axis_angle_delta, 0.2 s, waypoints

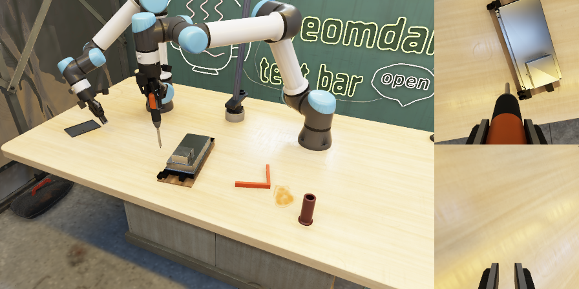R 414 -490 87, 0 53 -85, 39 78 49, 16. L 522 -105 299, -2 1 -100, 18 98 0, 35. Camera 1407 564 811, -76 -36 -54, -43 90 0

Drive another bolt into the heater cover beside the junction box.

right position: 1.0 -3.6 -0.3; rotation: -0.55 -0.38 0.74 18.9
left position: 2.4 3.0 -0.9; rotation: 0.64 0.30 0.71 0.7; gripper: 2.5
